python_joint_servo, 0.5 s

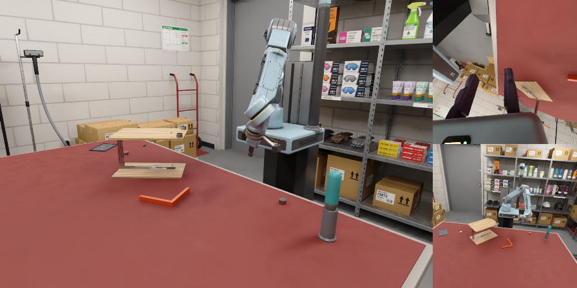R joints -44 50 -14 102 -18 68 81, 439 215 150, -30 -39 -87, 87 27 -42, 43. Torso joints 588. Base. Camera 1217 866 450, -65 -71 -26, -74 68 1
arm.servo_j([-0.762, 0.866, -0.252, 1.773, -0.314, 1.179, 1.416])
arm.gripper.move(0.043)
torso.move(0.588)
base.move(0.000, 0.000, 0.000)

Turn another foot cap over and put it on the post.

arm.servo_j([-1.120, 1.008, -0.371, 1.667, -0.423, 0.948, 1.733])
